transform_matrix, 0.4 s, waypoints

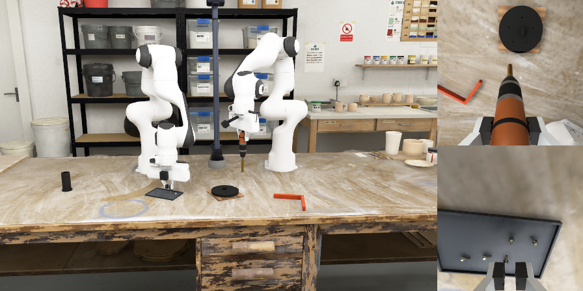R 429 -245 43, 0 0 -100, 37 93 0, 10. L 434 94 268, 0 0 -100, -91 -41 0, 32. Camera 2013 -113 618, -97 6 -24, 6 100 0
right matrix: -0.928 0.372 0.001 0.429 0.372 0.928 0.001 -0.245 0.000 0.001 -1.000 0.043; gripper: 0.010
left matrix: 0.405 -0.914 0.001 0.434 -0.914 -0.405 -0.002 0.094 0.003 0.000 -1.000 0.268; gripper: 0.032

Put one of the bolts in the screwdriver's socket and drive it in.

right matrix: -0.929 0.369 0.003 0.429 0.369 0.929 0.000 -0.244 -0.003 0.001 -1.000 0.037
left matrix: 0.405 -0.914 0.001 0.434 -0.914 -0.405 -0.003 0.094 0.003 0.000 -1.000 0.268; gripper: 0.000
